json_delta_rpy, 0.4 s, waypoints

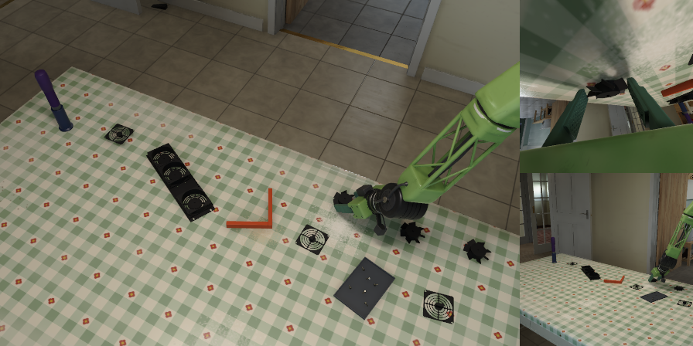R 927 87 20, 46 -46 -76, 71 71 0, 67. Base. Camera 1063 865 1084, 10 -62 -78, -99 -16 0

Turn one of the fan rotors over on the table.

{"arm": {"position": {"x": -1.7, "y": 2.0, "z": 10.2}, "rotation": {"roll": 8.3, "pitch": 8.8, "yaw": 0.6}, "grip": 0.56}, "base": {"forward": 0.2, "left": 0.0, "turn_left": 0.0}}
